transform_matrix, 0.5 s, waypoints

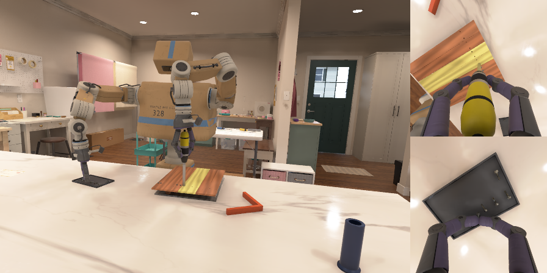R 476 -219 10, -8 7 -99, 70 71 0, 0, tips 0 -8 130, 0 7 129. L 466 206 169, -1 5 -100, 91 -42 -3, 25, tips 0 22 145, 0 -20 146. Base. Camera 1327 492 378, -96 -23 -16, -24 97 4
right matrix: -0.710 0.700 -0.076 0.476 0.696 0.714 0.075 -0.219 0.107 0.000 -0.994 0.010; gripper: 0.000; thumb: 0.000 -0.008 0.130; index: 0.000 0.007 0.129
left matrix: 0.416 0.909 -0.013 0.466 0.908 -0.415 0.051 0.206 0.041 -0.033 -0.999 0.169; gripper: 0.025; thumb: 0.000 0.022 0.145; index: 0.000 -0.020 0.146
base: 0.000 0.000 0.000

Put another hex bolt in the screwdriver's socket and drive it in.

right matrix: -0.710 0.700 -0.077 0.476 0.696 0.714 0.074 -0.219 0.107 -0.001 -0.994 0.010; thumb: 0.000 -0.005 0.127; index: 0.000 0.003 0.128
left matrix: 0.418 0.908 -0.016 0.465 0.907 -0.417 0.050 0.206 0.039 -0.036 -0.999 0.166; gripper: 0.010; thumb: 0.000 0.000 0.136; index: 0.000 0.013 0.130
